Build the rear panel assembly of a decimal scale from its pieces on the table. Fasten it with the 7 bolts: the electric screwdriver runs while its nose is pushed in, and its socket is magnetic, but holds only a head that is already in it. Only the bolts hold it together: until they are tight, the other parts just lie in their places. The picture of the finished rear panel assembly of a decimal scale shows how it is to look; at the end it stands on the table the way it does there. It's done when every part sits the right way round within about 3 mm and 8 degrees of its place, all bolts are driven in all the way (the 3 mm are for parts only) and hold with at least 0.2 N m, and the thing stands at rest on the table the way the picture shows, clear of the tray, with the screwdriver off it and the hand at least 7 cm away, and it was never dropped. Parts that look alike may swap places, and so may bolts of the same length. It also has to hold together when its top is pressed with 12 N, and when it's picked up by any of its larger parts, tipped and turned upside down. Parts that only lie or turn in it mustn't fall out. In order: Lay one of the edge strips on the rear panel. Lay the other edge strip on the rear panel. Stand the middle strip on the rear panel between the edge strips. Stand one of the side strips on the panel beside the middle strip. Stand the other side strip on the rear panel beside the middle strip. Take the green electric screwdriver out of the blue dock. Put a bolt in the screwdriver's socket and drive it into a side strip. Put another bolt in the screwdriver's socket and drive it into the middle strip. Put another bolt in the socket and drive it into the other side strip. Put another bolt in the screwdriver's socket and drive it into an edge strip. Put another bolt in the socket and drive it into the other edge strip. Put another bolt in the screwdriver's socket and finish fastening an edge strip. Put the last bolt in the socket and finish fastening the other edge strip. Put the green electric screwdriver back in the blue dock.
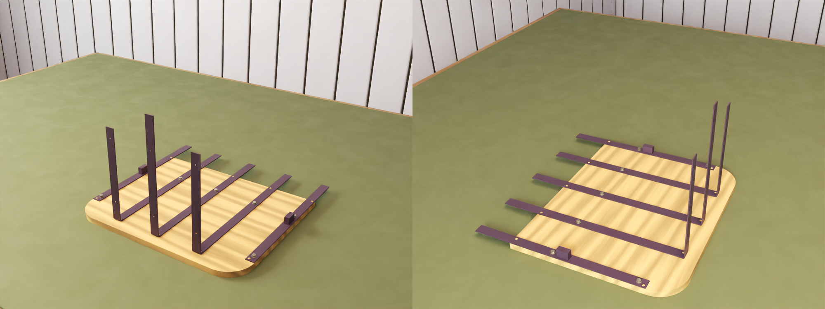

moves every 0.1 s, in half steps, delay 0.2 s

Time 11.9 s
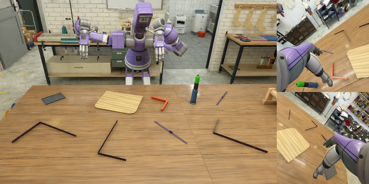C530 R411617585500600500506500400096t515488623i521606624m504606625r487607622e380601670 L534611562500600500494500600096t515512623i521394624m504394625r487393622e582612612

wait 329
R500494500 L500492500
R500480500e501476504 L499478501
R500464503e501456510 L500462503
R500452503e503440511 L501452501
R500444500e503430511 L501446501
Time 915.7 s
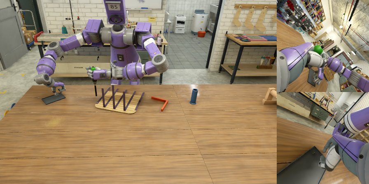C530 R355690567504600508547491588005t517532607i518561608m506543574r490540566e347615604 L417632553412498548548505588000t535435602i520461566m505462566r490464560e539614541

Li501492491
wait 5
R490504504500498500500
R477508511500494500500
R471512516500494500500
R471516516500494500500 Lm501492493
R479520512500494500500
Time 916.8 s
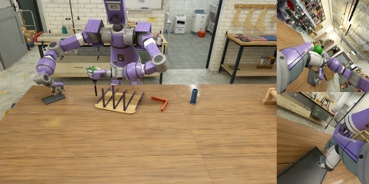C530 R352691568504600508545491589005t517532607i518561608m506543574r490540566e347615604 L417632553412498548548505588000t535435602i520461566m505462566r490464560e539614541

R490524507
R499518501e500500494
hold
hold
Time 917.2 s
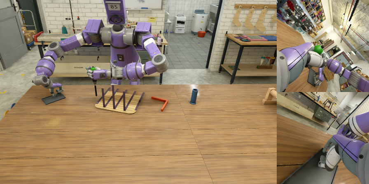C530 R348695570504600508542491590005t517532607i518561608m506543574r490540566e347616605 L417632553412498548548505588000t535435602i520461566m506462566r490464560e539614541

Lm500492493
Lr500492493
hold
Li501492491m499492493
hold
R500502500
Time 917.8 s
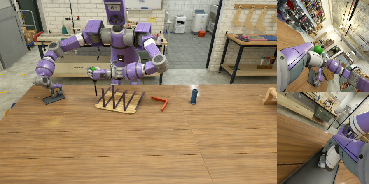C530 R348696570504600508542491590005t517532607i518561608m506543574r490540566e347615604 L417632553412498548548505588000t535435602i520461566m505462566r491464560e539614541

Lr499491493
R500504500
R500504500
R500500500
hold
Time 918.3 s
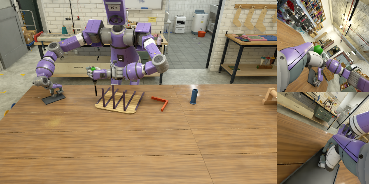C530 R348697570504600508542491590005t517533606i518561608m506543574r490540566e347616604 L417632553412498548548505588000t535435602i520461566m505462566r491464560e539614541

hold
hold
hold
Lr499491494
Lm500492494
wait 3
R500502500
R500504500t500504500i500495500
Rt500505500 Lm501493493
Ri500494499
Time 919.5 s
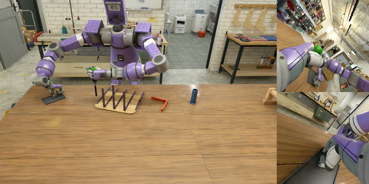C530 R348697570504600508542491590005t517532606i518561608m506543574r490540566e347616604 L417632553412498548548505588000t535435602i520461566m505462566r490464560e539614541

Ri501494500
hold
Rt500501501i500496500
Rt500502501i500498500
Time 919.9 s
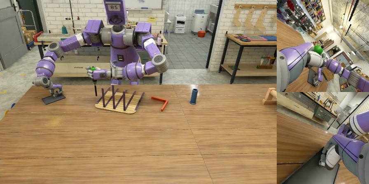C530 R348697570504600508542491590000t517538606i519555608m506543574r490540566e347616604 L417632553412498548548505588000t535435602i520461566m506462566r490464560e539614541

Rt500503501 Lm500493493
Rt500499500
Rt500501499i500497498m500500499r500500499 Lm499493493
Rt501503498i501495497m500500497r500500497 Lr499492493
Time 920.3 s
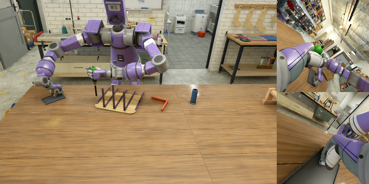C530 R348697570504600508542491590000t517539607i519552608m506543574r490540566e347616604 L417632553412498548548505588000t535435602i520461566m506462566r490464560e539614541

Rm500500497
Rm500500497r500500497
Rm500500497r500500497
Rm500500497r500500497
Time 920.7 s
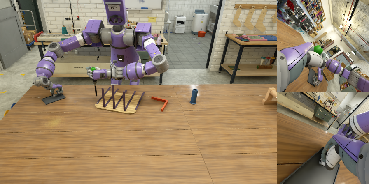C530 R348697570504600508542491590000t518539606i519552608m506543572r490540564e347616604 L417632553412498548548505588000t535435602i520461566m505462566r490464560e539614541

Rm500500497r500500497 Lm500492494
Rm500500497r500501497
Rm500500497
Rr500501498
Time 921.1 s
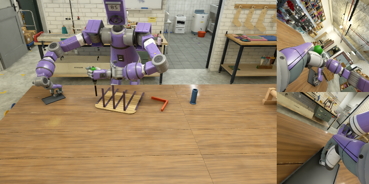C530 R348697570504600508542491590000t518539606i519552608m506543568r490540560e347616604 L417632553412498548548505588000t535435602i520461566m505462566r490465560e539614541

Rm500501498r500501498
Li501493490
R500500500m500501499r500501499
R500494500
R500486500 Lr499491494
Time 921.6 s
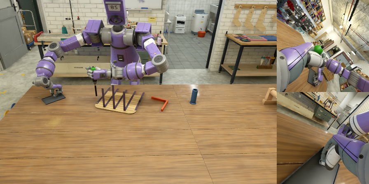C530 R348697570504600508542491590000t518539606i519552608m506544564r490542556e347616604 L417632553412498548548505588000t535435602i520461566m505462566r490465560e539614541

R500480500 Li501492491
R499482501
R499490501
hold
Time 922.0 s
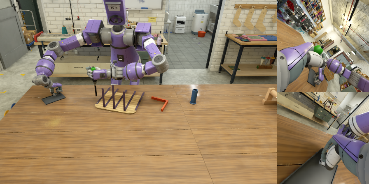C530 R348694570504600508542491591000t518539606i519551608m506545564r490543556e347615605 L417632553412498548548505588000t535435602i520461566m505462566r490464560e539614541

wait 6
Lm501493493
hold
hold
hold
hold
hold
Lm500492494
Lr500491493
Lm499492494
hold
hold
Lr499491494
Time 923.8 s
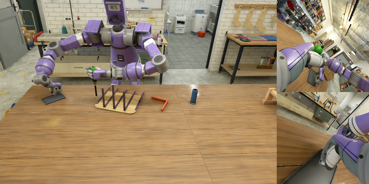C530 R348693570504600508542491590000t518539606i519551608m506545564r490543556e346614605 L417632553412498548548505588000t535435602i520461566m505462566r491464560e539614541

Li501492492
hold
hold
Lm500493493
hold
hold
hold
hold
hold
Li500492491
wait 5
Li501492491
hold
hold
hold
Lr499492493
hold
R501498499 L501498499
R504484499499502499500t500503498 L509488489500496503500
R509466497 L515474478504490507500
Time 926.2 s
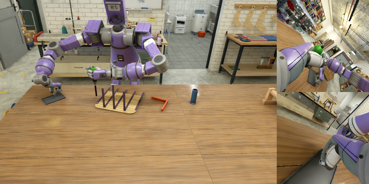C530 R348693570504600508542491590000t518539606i519551608m506545564r490543556e346614605 L417632553412498548548505588000t535435602i520461566m505462566r490464560e539614541

R524456496497508494500 L510458468508484509500
R543452492496514490500 L502446462513482510500
R557462490495518486500t500504498 L488440464514484509500m501492493
R561476488495522483500 L474442470515486507500
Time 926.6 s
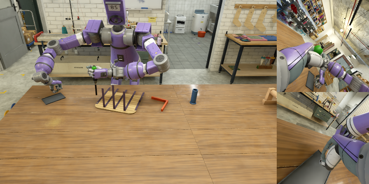C530 R350687569506600507544492589000t518538606i519551608m506545564r490543556e345612607 L419627549410493542542504591000t535435602i520461566m505462566r490464560e542613541

R565486487495522480500 L465446475515488505500
R565492487493522481500 L459450481516490502500
R568496487493524481500 L458454482516492499500
R568498487492524483500 L458458482516494499500i501493491
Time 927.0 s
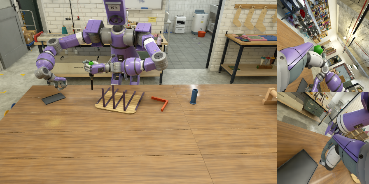C530 R364681567517599501556490583000t518539606i519551608m506545564r490543556e344610611 L414615541406483531532496595000t535435602i520461566m506462566r490465560e537608538

R570498486493524484500e497496508 L457462478517492500500m499492494
R572494483493524487500 L457468470520492500500r499491494
R572486480493524490500 L458478460524490499500
R575482477493524493500 L461488451527490499500
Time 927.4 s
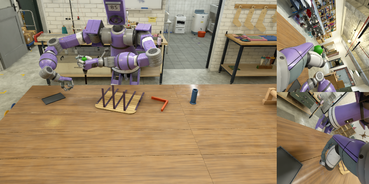C530 R379680563528596492568486572000t518539606i519551608m506545564r490543556e343610613 L405605537405479524527484595000t535435602i520461566m506462566r490465560e527601535

R573476474494524497500 L467500443528488500500
R571470473496524501500 L471512433530488499500
R570464471497524506500 L476524423534488498500
R566460470497522508500 L479532418534486498500
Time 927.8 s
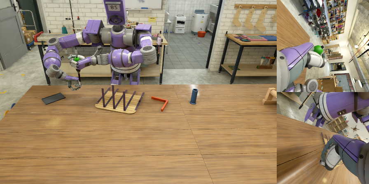C530 R394677558530594483579486560000t517539606i519551608m506545564r490543556e343610614 L397602526404475513521466592000t535435602i520461566m505462566r490464560e519598533

R560458470498520513500 L486544413535486496500m500493493
R553458471500518514500e506492463 L490550415534488498500
R546458470501518516500 L493552415534488498500
R540460470501518518500 L492552416533488496500
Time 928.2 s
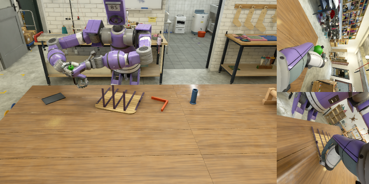C530 R408668552520595477588493547000t517539606i519551608m506545564r490543556e344610610 L392609508403474498513444582000t535435602i520461566m505462566r490464560e513599533

R529466469498518521500 L493548424530488496500
R519474471495518521500 L493546435527488496500
R508482473495518521500 L494540448524490496500
R499488476494516523500 L494534456520492498500
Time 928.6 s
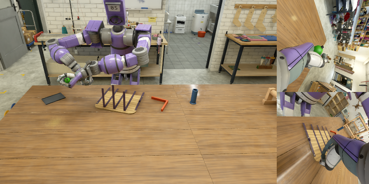C530 R416660545504597476594505535000t517539606i519551608m506545564r490543556e346608601 L390620490404477484507427568000t535435602i520461566m505462566r490464560e507600533

R490496479494516523500 L495528466517494497500i501492491
R482502478491516522500 L495526474514494497500r500492494
R475506480491516522500 L495520483511496497500
R471510484491514522500 L493520490509498497500r499491493
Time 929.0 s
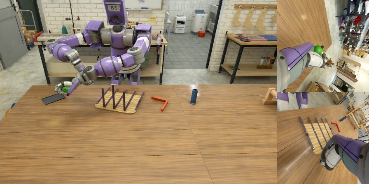C530 R415658540485595473595522523000t517539606i519551608m506545564r490543556e348606595 L389628480405480476502418556000t535435602i520461566m505462566r490464560e500599534

R465514484491514522500 L494514494507498499500
R462516484490514521500 L496512501507498499500
R465516487491510520500 L496508504m500492494r499492494
R469514491491508517500 L497506506503498497500
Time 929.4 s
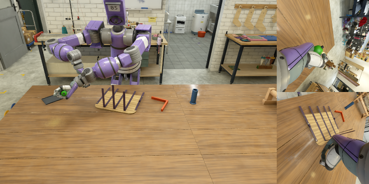C530 R408660536466589470592539510000t517539606i519551608m506545564r490543556e349606593 L388633476406482472501414551000t535435602i520461566m505462566r490464560e495599535

R475512494494506511500 L499506504
R482508495497504508500e499494501
R492504497497502506500 L500502503
hold
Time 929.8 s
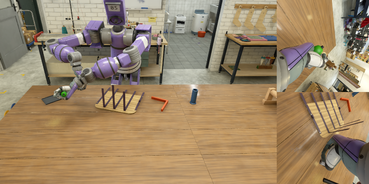C530 R400662533454582467587549501000t517539606i519551608m506545564r490543556e348606594 L387634477406484471500413549000t535435602i520461566m505462566r490464560e494599535

hold
hold
Lr500492494
hold
hold
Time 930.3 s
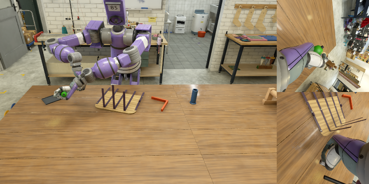C530 R399663533451581467586552500000t517539606i519551608m506545564r490543556e348605594 L387635478406484471500413549000t535435602i520461566m505462566r491464560e494599535

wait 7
Lm500493493
hold
hold
Lr499493494
hold
hold
hold
hold
hold
hold
R499500501501500499500
R499496501503498494500
R496492501504496487500 Lm500492494
R493490501506492483500
R490490501507490482500t501503499
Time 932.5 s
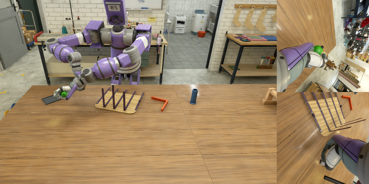C530 R399663533453582467587550501000t517539606i519551608m506545564r490543556e348605595 L387635478406484471500413549000t535435602i520461566m506462566r490464560e494599535

R490488501507490479500
R492484500509490478500
R489484500510488476500
R489486500509488475500
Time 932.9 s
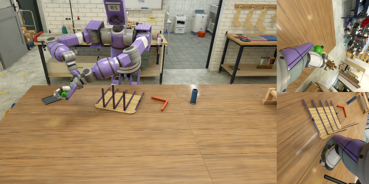C530 R398660533467589469592538509000t518539606i519551608m506545564r490543556e346604599 L387635478406484471500413549000t535435602i520461566m506462566r490464560e494599535

R489488500509490475500
R490488501509490478500
R490488501509490478500
R492488500507490479500
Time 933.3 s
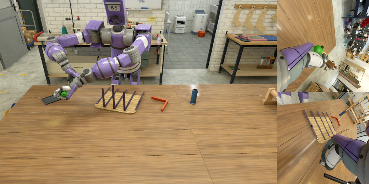C530 R397658533486595473596519519000t518539606i519551608m506545564r490543556e345604601 L387635478406484471500413549000t535435602i520461566m506462566r490464560e494599535

R492492500506492483500
R494492500506494486500
R497494500504496490500
R497498500503496494500
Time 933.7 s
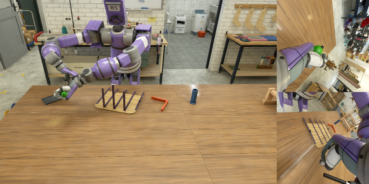C530 R395655534503597478596503527000t518539606i519551608m506545564r490543556e345605602 L387635478406484471500413549000t535435602i520461566m506462566r490464560e494599535

hold
R500500500
hold
hold
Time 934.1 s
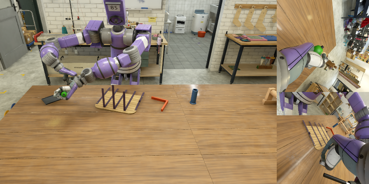C530 R395655534508598480596498529000t518539606i519551608m506545564r490543556e345605601 L387635478406484471500413549000t535435602i520461566m506462566r490464560e494599535

hold
hold
Lm500493493
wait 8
Lm499492494
hold
Li500492492
hold
hold
hold
Lm500493493
Li501492491
Rt500505498i501495497
Rt501508496i502492495r500500501 Lm501492493
Rt501510494i502490493
Rt501511494i502489492r499500500
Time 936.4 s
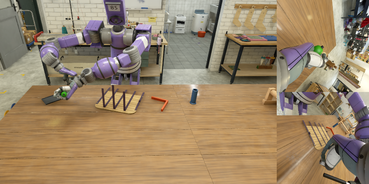C530 R395655534508598480596498529000t518539606i519551608m506545564r490543556e345605601 L387635478406484471500413549000t535435602i520461566m505462566r490464560e494599535

Rm500500499r500500499 Li501492492
hold
hold
hold
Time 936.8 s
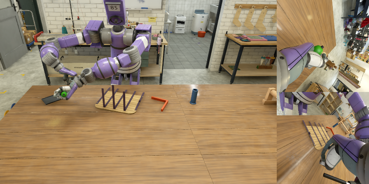C530 R395655534508598480596498529000t518539606i520551608m506545564r490543556e345605601 L387635478406484471500413549000t535435602i520461566m506462566r490464560e494599535

hold
Lm499492494
hold
R496502496497500500500 Li502492491
R492508489492500497500
R485514481487500496500
R483516480486500494500 Li501492491
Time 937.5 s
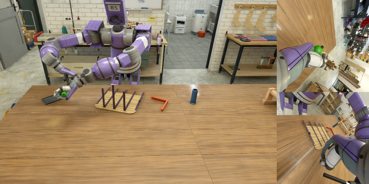C530 R395655533508598480596498529000t518539606i520551608m506545563r490543556e345605601 L387635478406484471500413549000t535435602i520461566m505462566r490464560e494599535

R482514478485500495500
R483516477485500495500 L500498500
R483516477485500495500e500502503
R483516477485500495500
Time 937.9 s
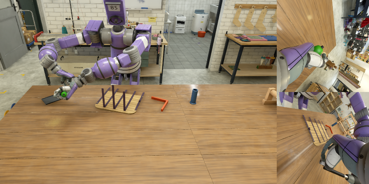C530 R391658529512595470596497529000t518539606i520551608m506545563r490543556e345607602 L387635478406484471500413549000t535435602i521461566m505462566r490464560e494599535

R485512479487500496500 Lm500493493
R492508483492500497500
R497500486 Li500492491
R500498492497502500500t502510494
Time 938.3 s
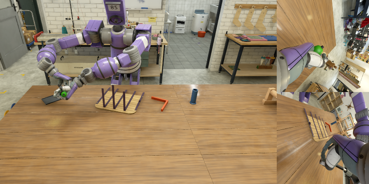C530 R388661523515591461595497530000t518539606i520551608m506545563r490543556e345608603 L387634477406484471500413549000t535435602i521461566m505462566r490464560e494599535

R501496496
hold
R501498499
R501500496
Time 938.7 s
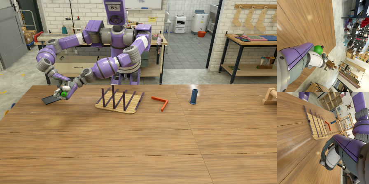C530 R388661521515590458596497529000t518539606i520551608m506545563r490543556e346609602 L387634477406484471500413549000t535435602i520461566m505462566r490464560e494599535

R501502496t501511494 Li501492491
R501502496 Lm501492494
R501502499
R501502499 L499500501501500501500
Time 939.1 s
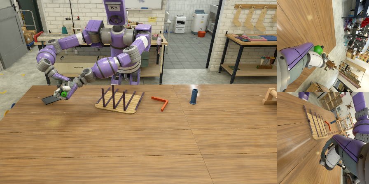C530 R388661521515590458596497529000t518539606i520551608m506545563r490543556e346609602 L387634477406484471500413549000t535435602i520461566m505462566r490464560e494598535

R501504499
hold
R501502499 Lm500493493
R501502499
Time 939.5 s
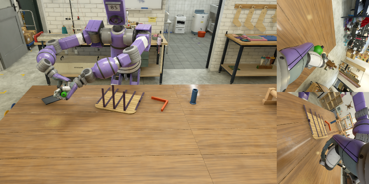C530 R388662521515589458596497529000t518539606i520551608m506545563r490543556e346609601 L387634477405484472500413550000t535435602i520461566m506462566r490464560e494599535

Lm499492493
Lr500492494
Ri501489493
hold
hold
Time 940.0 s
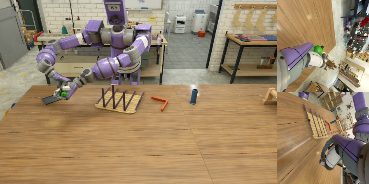C530 R388662520515590458596497529000t518539606i520551608m506545563r490543556e346609601 L387634477405483472500413550000t535435602i520461566m505462566r491464560e494599535

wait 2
R500500500 Lm500492494
R499500499503500500500 Lr499493493
R499498499508500503500
R500498500514500506500
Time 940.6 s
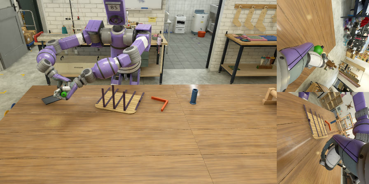C530 R388662520515590458596497529000t518539606i520551608m506545563r490543556e346609601 L387634477405483472500413550000t535435602i520461566m505462566r491464560e494599535

R500498497520500509500
R500498497524498507500
R500498497525500509500
R501498499518502510500 L500500503
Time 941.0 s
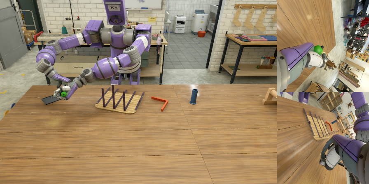C530 R388662521511594469596498529000t518539607i520551608m506545563r490543556e348609597 L387634477406483472500413550000t535435602i520461566m505462566r490464560e494599535

R501498499508504511500
R503498500500506514500
R503498500493510518500
R501500499490512524500
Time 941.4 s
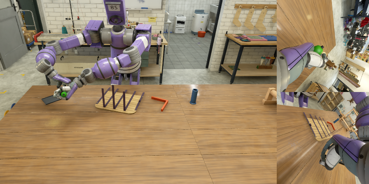C530 R387662521504598479596502527000t518539607i520551608m506545563r490543556e350608592 L387634477406483472500413550000t535435602i520461566m505462566r490464560e494599535

R501500499491512528500e491480508 Lr500491493
R503500500491514528500 Lr500492493
R503498500488514528500 Li502492492
R503498500488514528500
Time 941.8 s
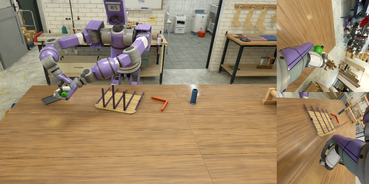C530 R387662521485595473596521519000t518539607i520551608m506545563r490543556e348605594 L387634477406483472500413550000t535435602i520461566m505462566r491464560e494599535

R501500499490514530500
R501500499490514530500 Lm500493493
R503502500490516530500 Li501492491
R503502500488514528500 Lr499492493
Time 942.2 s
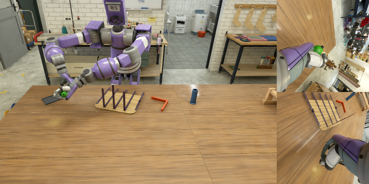C530 R387661521462587469591542506000t518539607i520551608m506545563r490543556e348603594 L387634477406483472500413550000t535435602i521461566m505462566r491464560e494599535

R504500499490514530500
R501500499490514530500 Li500492492
R503502497490514530500
R501502499490514530500
